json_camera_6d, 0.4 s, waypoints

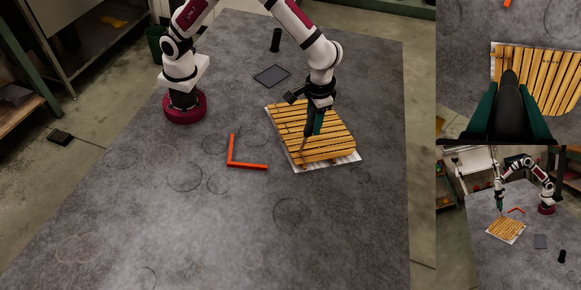R 280 -58 774, 18 58 80, -22 -77 61, 34. Camera 745, 0 -61 -79
{"arm": {"position": [0.280, -0.058, 0.774], "rotation": [-0.958, 0.285, 0.014, -0.219, -0.765, 0.605], "gripper": 0.034}}

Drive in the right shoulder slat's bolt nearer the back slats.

{"arm": {"position": [0.279, -0.058, 0.774], "rotation": [-0.959, 0.282, 0.011, -0.220, -0.771, 0.598], "gripper": 0.025}}
